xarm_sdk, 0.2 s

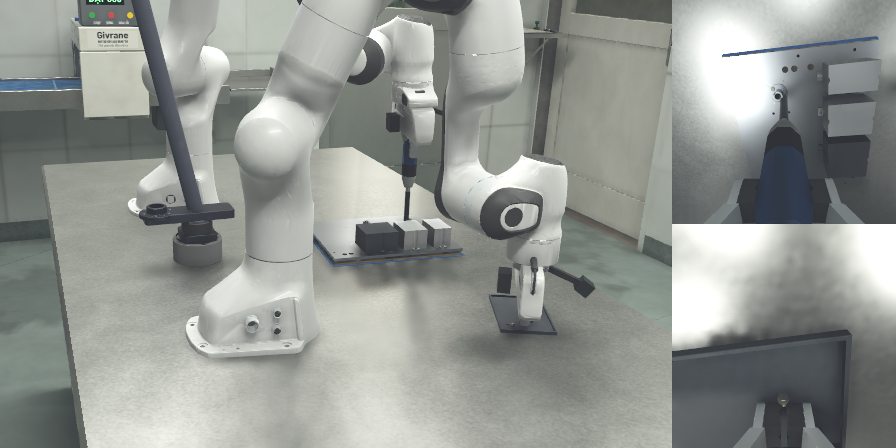R 474 -476 16, 0 0 -100, -54 -84 0, 4. L 478 -1 204, 5 3 -100, -18 -98 -4, 30. Camera -304 -1487 591, 36 88 -32, 93 -37 3
right.set_servo_cartesian([474.3, -476.0, 15.8, 179.9, -0.1, -32.5])
right.set_gripper_position(38)
left.set_servo_cartesian([477.7, -1.4, 204.4, -177.7, -2.7, -10.5])
left.set_gripper_position(322)

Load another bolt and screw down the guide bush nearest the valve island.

right.set_servo_cartesian([474.3, -475.9, 15.8, 179.9, -0.2, -32.5])
right.set_gripper_position(6)
left.set_servo_cartesian([477.4, -1.0, 200.6, -177.9, -3.0, -10.5])
left.set_gripper_position(0)
